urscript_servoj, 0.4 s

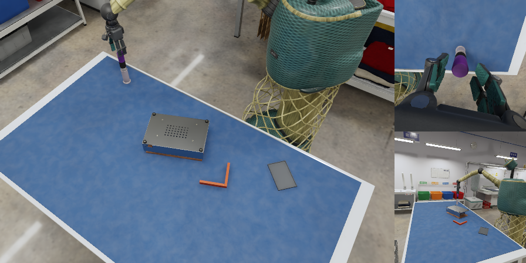R joints 129 20 0 70 -14 -57 -24, 897 -467 1005, 1 1 -100, 27 -96 0, 56. Torso joints 640. Base. Camera 1093 976 2132, -25 -54 -81, -90 43 -1
servoj([2.2428, 0.3545, 0.0041, 1.2211, -0.2480, -0.9995, -0.4182])
rq_move(128)
set_torso([0.640])
set_base([0.000, 0.000, 0.0000])

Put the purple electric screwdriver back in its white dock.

halt
